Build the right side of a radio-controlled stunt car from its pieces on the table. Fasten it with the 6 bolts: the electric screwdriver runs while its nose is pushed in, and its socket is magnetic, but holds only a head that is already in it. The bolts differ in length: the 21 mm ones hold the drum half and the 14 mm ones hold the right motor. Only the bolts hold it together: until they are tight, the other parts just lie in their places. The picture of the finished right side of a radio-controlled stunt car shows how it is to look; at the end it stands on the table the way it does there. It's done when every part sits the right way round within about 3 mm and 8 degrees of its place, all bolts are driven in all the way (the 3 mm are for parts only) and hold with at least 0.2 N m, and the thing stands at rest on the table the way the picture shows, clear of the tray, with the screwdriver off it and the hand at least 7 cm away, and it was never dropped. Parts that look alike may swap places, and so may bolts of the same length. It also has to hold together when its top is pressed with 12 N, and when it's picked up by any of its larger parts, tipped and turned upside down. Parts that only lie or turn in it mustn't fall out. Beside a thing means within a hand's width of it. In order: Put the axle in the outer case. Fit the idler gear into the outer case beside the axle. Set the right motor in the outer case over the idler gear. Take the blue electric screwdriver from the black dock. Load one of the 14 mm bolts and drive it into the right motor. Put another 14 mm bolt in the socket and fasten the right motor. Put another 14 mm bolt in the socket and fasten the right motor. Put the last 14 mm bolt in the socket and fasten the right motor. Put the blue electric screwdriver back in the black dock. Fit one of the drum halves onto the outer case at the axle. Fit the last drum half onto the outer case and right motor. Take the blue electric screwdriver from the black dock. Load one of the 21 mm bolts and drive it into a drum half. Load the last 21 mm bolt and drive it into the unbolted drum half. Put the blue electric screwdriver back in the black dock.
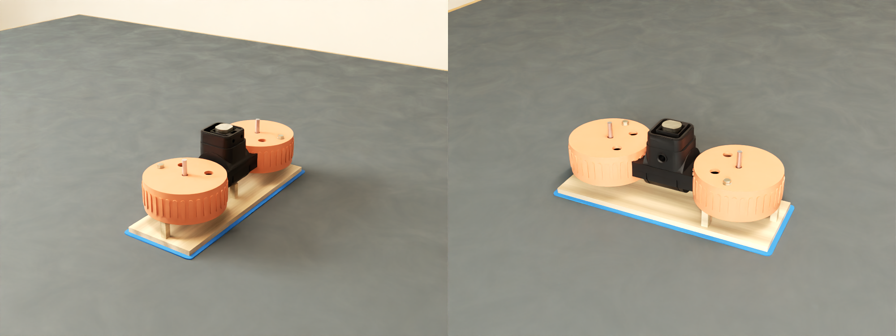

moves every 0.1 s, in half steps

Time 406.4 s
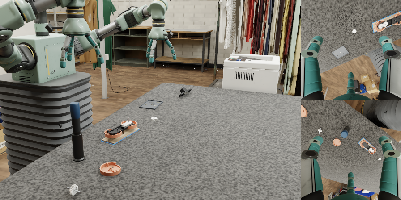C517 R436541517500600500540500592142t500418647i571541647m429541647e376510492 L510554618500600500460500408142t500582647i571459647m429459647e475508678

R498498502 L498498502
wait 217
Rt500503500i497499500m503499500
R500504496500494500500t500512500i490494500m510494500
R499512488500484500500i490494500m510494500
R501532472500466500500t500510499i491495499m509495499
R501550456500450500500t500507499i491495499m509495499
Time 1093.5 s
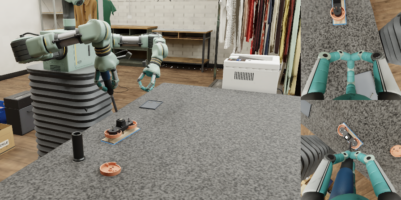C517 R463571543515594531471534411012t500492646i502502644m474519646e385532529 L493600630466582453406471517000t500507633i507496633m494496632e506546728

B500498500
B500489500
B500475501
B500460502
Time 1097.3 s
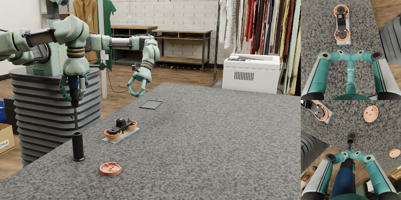C517 R437572506497600506460504409012t500493646i502502644m475518646e369527502 L481600603467582453406471516000t500507633i507496633m494496632e493546701

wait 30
R498496504
R498500504
R496506504
R496520504
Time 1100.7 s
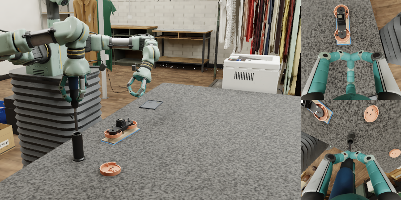C517 R436573506497600506460504408012t500493646i502502644m475518646e369527502 L481600603467582453406471516000t500507633i507496633m494496632e493546701

R496534504
R499552506
R499566506
R500576504
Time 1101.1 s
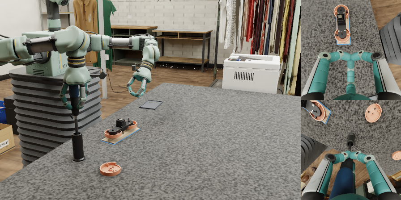C517 R436582506497600506460504408012t500493646i502502644m475518646e368531501 L481600603467582453406471516000t500507633i507496633m494496632e493546701

R500580502
R498574502
R494564503
R494546503
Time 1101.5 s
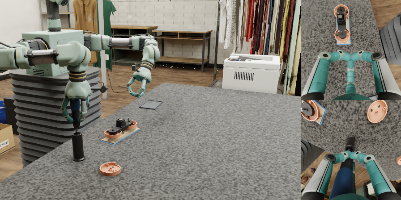C517 R436594506497600506460504409012t500493646i502502644m475518646e367536500 L481600603467582453406471516000t500507633i507496633m494496632e493546701

R496530502
hold
hold
R498498504
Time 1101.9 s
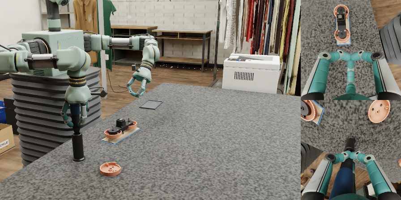C517 R436597506497600506460504408012t500493646i502502644m475518646e367538500 L481600603467582453406471516000t500507633i507496633m494496632e493546701

hold
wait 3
R498498502
R498502502
R498506502
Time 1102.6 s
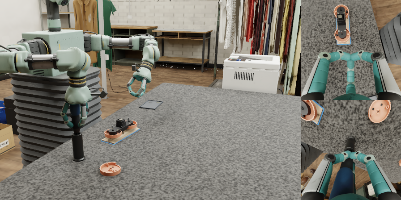C517 R436598506497600506460504408012t500493646i502502644m475518646e367539500 L481600603467582453406471516000t500507633i507496633m494496632e493546701

R498506502
R498506504
R500506504
R500506504
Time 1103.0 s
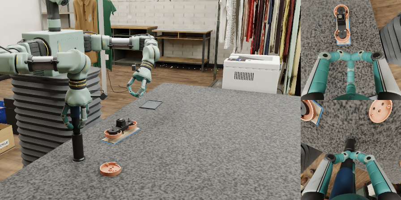C517 R436600506497600506460504409012t500493646i502502644m475518646e367539500 L481600603467582453406471516000t500507633i507496633m494496632e493546701

hold
R498502504
hold
R498500502
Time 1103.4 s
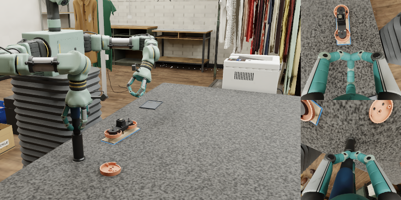C517 R436601506497600506460504408012t500493646i502503644m475519646e367540500 L481600603467582453406471516000t500507633i507496633m494496632e493546701

R498500502
R498500502
R498500504
R498494504
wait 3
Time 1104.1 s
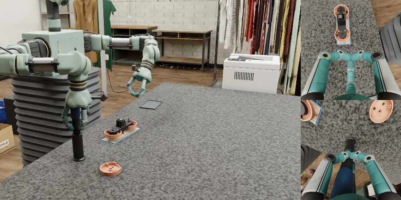C517 R436601506497600506460504408012t500493646i502503644m475519646e367540500 L481600603467582453406471516000t500507633i507496633m494496632e493546701

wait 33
R498498504m528480483
Rt500515489i484489484m522483487
Rt500489499i509504499m505493497
Rt500470502i535519504m487504501
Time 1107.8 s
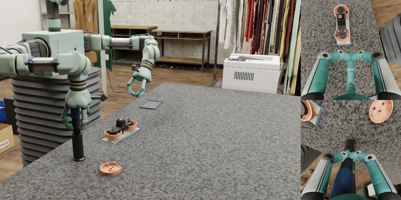C517 R436601506497600506460504408017t500488644i504503642m474519646e367540500 L481600603467582453406471516000t500507633i507496633m494496632e493546701

Rt500464502i541522504m482507501
Rt500469501i534519503m479507500
Rt500481499m483506499
Rt500492499m489504499
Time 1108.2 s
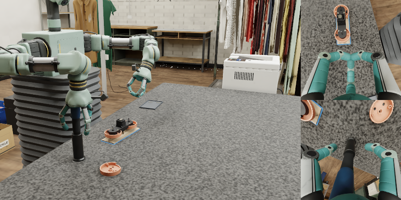C517 R436601506497600506460504408085t500451646i542524647m453526646e367540500 L481600603467582453406471516000t500507633i507496633m494496632e493546701

Rt500497500
hold
Rm500500501
Rm502499501
Rm504499501
Rm505499500
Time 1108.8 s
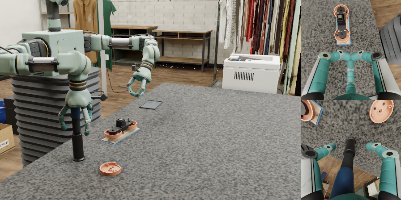C517 R436601506497600506460504408089t500450647i544525647m451527647e367540500 L481600603467582453406471516000t500507633i507496633m494496632e493546701

R498498502m505499500
R498496502m504498500
R496492502m503498500
R491482505m503498500
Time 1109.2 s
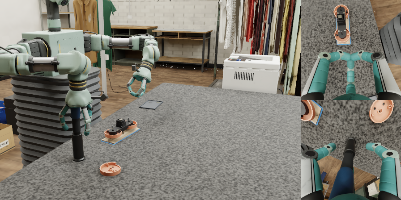C517 R436601506497600506460504408085t500450647i544525647m456525647e367540500 L481600603467582453406471516000t500507633i507496633m494496632e493546701

R485470510m502499500
R483450510m501500500
R481430510m499500500
R485406508
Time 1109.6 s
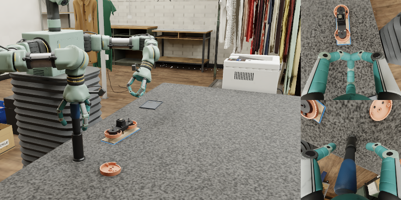C517 R434595507497600506460504409084t500450647i544525647m458525647e365538500 L481600603467582453406471516000t500507633i507496633m494496632e493546701

R491384507
R498372504
R503372506
R501392506500500500500
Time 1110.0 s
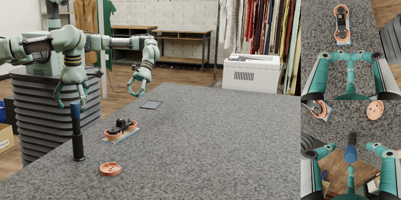C517 R433577508497600506460504408084t500450647i544525647m457525647e365530501 L481600603467582453406471516000t500507633i507496633m494496632e493546701

R499418506
R496448504
hold
hold
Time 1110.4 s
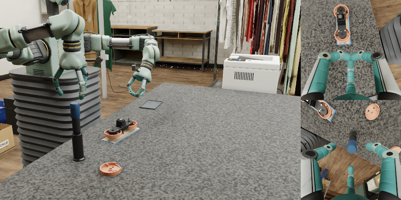C517 R433567508497600506460505408084t500450647i544525647m457525647e366525502 L481600603467582453406471516000t500507633i507496633m494496632e493546701

hold
hold
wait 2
B500498500
B500490500
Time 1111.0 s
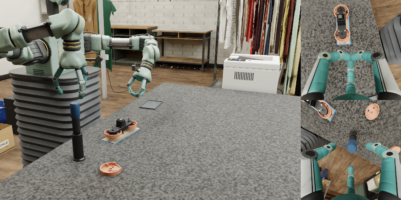C517 R433567508497600506460504408084t500450647i544525647m457525647e366525502 L481600603467582453406471516000t500507633i507496633m494496632e493546701

B500476500
B500462500
B500451500
B500445499
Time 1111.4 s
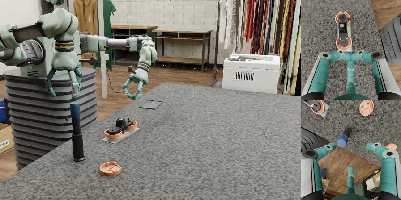C517 R428567496497600506460504408084t500450647i544525647m457525647e361525489 L476600591467581452406471516000t500507633i507496633m494496632e488546688

B500444499
B500448500
B500458500
B500471500
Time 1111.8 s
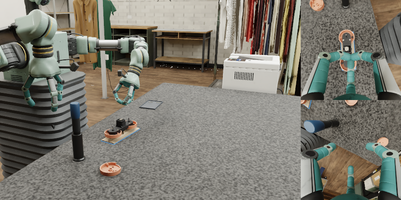C517 R419567475497600507460505409084t500450647i544525647m457525647e352525470 L467600570467582453406471516000t500507633i507496633m494496632e480546669

B500487500
hold
hold
hold
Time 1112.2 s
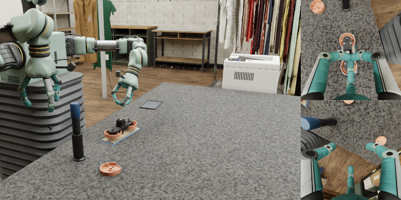C517 R418566474497600506460504408084t500450647i544525647m457525647e352525467 L467600569467581453406471516000t500507633i507496633m494496632e478546667

hold
hold
hold
hold
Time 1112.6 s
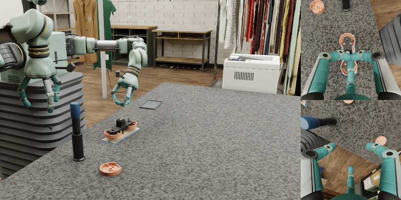C517 R418567473497600506460505409084t500450647i544525647m457525647e351525467 L466600568467582453406471516000t500507633i507496633m494496632e478546666

hold
hold
hold
hold
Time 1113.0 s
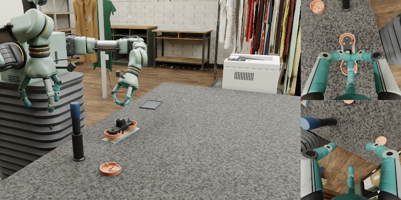C517 R418567473497600506460504408084t500450647i544525647m457525647e351525467 L466600568467582453406471516000t500507633i507496633m494496632e478546666

hold
hold
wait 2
R498498502t500496500i503502500m496503500
R498502496
